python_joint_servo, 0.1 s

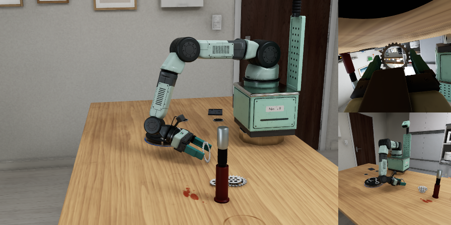R joints -13 78 6 82 38 80 18, 309 225 43, -81 46 -37, -50 -87 0, 83. Camera 613 1656 594, -11 -96 -26, -99 12 -2
arm.servo_j([-0.232, 1.370, 0.100, 1.426, 0.669, 1.390, 0.313])
arm.gripper.move(0.083)

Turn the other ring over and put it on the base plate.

arm.servo_j([-0.230, 1.372, 0.098, 1.422, 0.666, 1.391, 0.314])
arm.gripper.move(0.080)
